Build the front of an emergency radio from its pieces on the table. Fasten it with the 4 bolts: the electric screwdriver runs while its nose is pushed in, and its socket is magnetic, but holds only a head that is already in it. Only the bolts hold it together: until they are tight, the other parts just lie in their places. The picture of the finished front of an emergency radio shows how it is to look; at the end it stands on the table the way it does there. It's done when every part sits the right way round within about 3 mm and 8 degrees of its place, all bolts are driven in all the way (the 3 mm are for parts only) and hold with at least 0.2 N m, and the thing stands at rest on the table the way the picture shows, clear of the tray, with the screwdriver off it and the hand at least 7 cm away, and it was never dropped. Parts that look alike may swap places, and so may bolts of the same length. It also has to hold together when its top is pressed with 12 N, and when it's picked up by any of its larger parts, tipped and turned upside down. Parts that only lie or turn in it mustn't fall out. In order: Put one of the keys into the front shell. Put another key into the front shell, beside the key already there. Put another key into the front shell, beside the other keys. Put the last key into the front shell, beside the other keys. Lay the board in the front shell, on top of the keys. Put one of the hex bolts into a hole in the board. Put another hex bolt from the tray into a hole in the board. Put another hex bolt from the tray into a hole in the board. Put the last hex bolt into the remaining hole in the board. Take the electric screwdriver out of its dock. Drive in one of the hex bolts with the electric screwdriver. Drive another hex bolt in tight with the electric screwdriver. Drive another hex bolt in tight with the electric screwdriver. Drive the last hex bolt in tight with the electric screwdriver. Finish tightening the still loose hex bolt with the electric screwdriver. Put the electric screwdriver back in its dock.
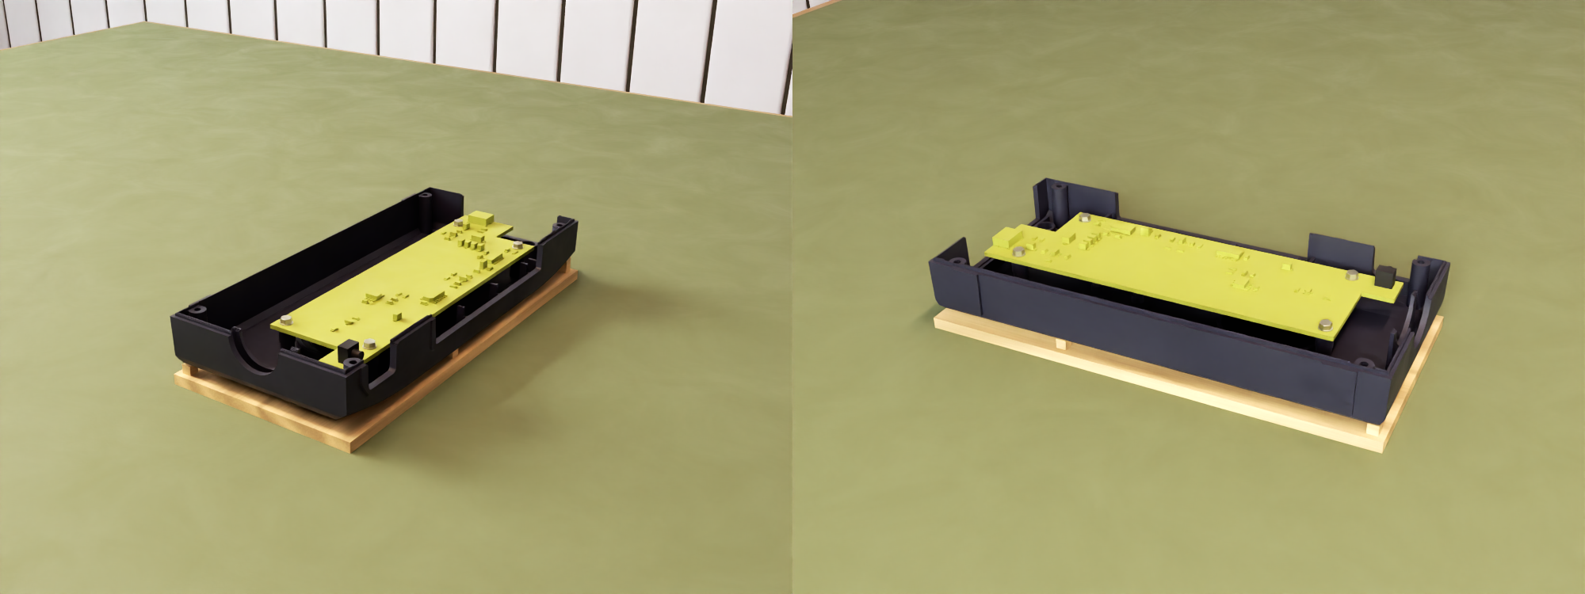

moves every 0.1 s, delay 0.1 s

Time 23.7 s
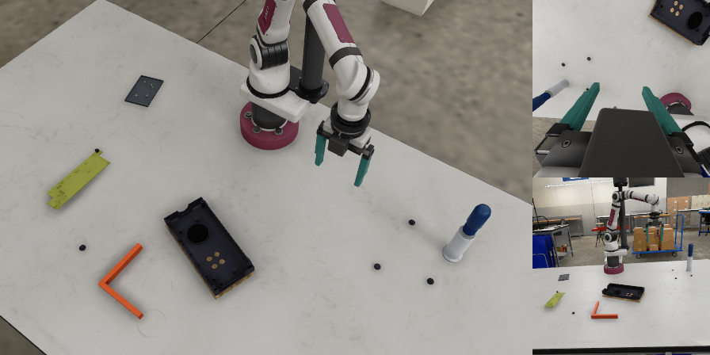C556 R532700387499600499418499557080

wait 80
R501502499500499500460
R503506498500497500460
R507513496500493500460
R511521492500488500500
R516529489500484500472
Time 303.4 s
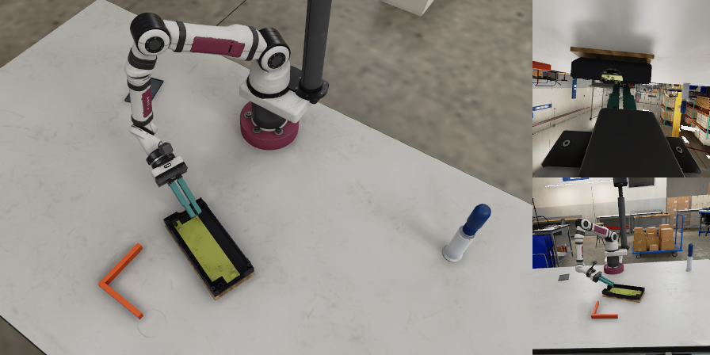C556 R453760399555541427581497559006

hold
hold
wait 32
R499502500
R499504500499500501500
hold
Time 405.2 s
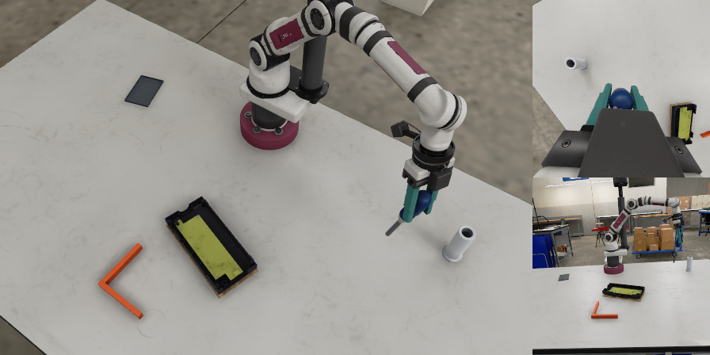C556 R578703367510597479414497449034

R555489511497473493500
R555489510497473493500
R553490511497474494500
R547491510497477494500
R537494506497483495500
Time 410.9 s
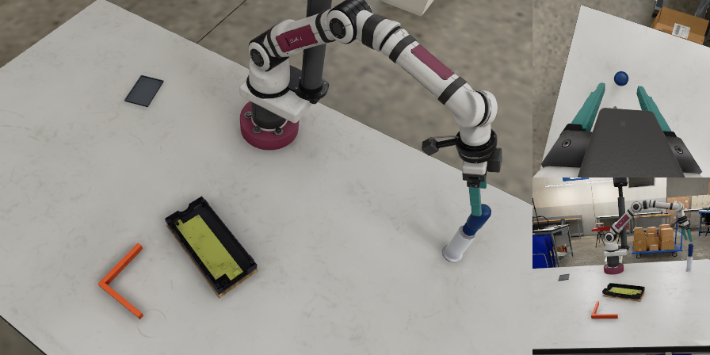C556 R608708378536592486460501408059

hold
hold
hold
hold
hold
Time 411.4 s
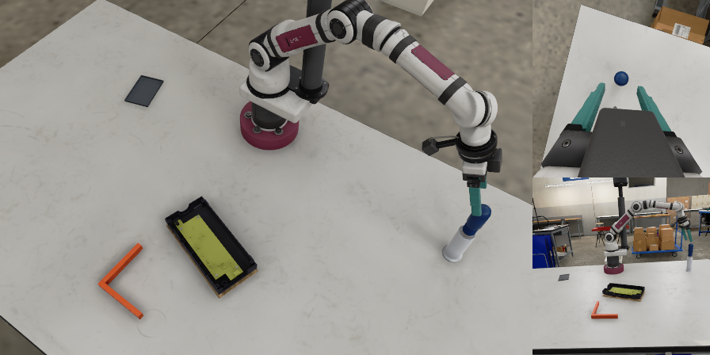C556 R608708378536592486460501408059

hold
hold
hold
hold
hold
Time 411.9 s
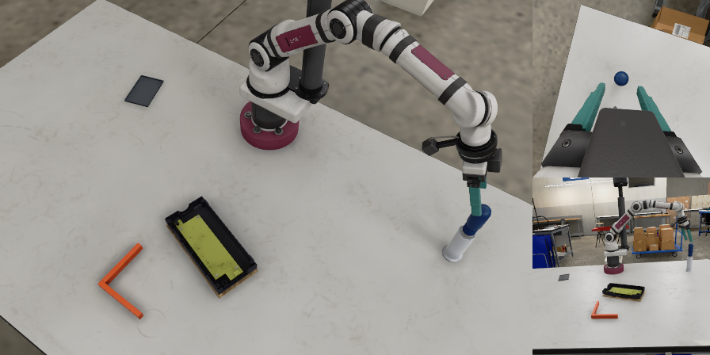C556 R608708378536592486460501408059

done
